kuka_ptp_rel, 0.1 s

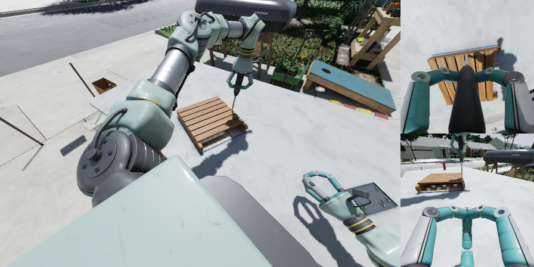R joints 27 39 -42 104 -81 38 -132, 501 -40 870, 33 93 -14, 79 -36 -50, 0, tips 0 -8 133, 6 4 133, -6 3 132. L joints 110 36 -127 50 -92 99 -105, 618 411 970, -1 0 -100, 17 -99 0, 27, tips 0 22 132, 19 -11 133, -18 -11 131. Torso joints 320. Base. Head 50 50. Camera 76 60 1350, 41 49 -77, 77 -64 0

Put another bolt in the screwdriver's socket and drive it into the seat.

L: PTP_REL {A1 -0.10, A2 0.16, A3 0.15, A4 0.09, A5 0.03, A6 -0.36, A7 0.08}
L: GRIP(12.4)
